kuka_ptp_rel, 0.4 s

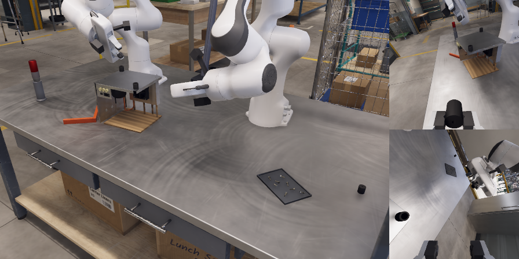R joints 49 -7 -22 138 83 50 -6, 484 -28 1090, 1 89 -46, 45 40 80, 36. L joints -2 5 -11 134 68 85 27, 526 284 1032, 0 -94 -33, -98 7 -20, 19. Camera 1266 853 1408, -71 -51 -48, -58 81 0

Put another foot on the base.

R: PTP_REL {A1 1.75, A2 7.95, A3 1.82, A4 -4.97, A5 17.18, A6 6.52, A7 -20.36}
L: PTP_REL {A1 0.67, A2 -2.94, A3 1.35, A4 4.07, A5 8.93, A6 7.59, A7 7.81}
L: GRIP(0.0)
